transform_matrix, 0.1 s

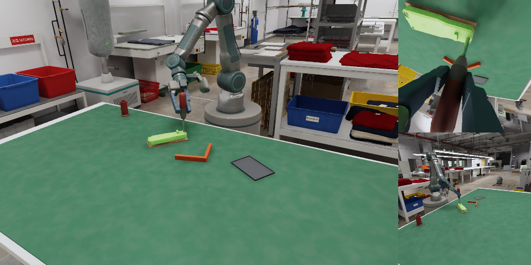R 465 -12 144, 47 54 -70, -77 64 -3, 32. Base. Camera 1442 656 588, -77 -48 -43, -52 86 -2
matrix: -0.434 -0.769 0.469 0.465 -0.552 0.639 0.536 -0.012 -0.712 -0.027 -0.702 0.144; gripper: 0.032
base: 0.000 0.000 0.000

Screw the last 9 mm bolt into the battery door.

matrix: -0.443 -0.770 0.459 0.465 -0.547 0.638 0.542 -0.010 -0.710 -0.011 -0.704 0.135; gripper: 0.020
